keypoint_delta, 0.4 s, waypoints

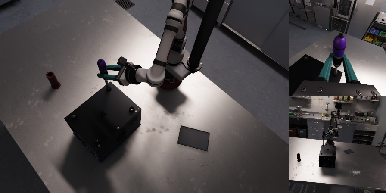R -133 750 520, -80 46 38, 40 -7 92, 30. Camera 1078, 4 88 48, 100 -4 0

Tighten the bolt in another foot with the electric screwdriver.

R504503511508496520485503465
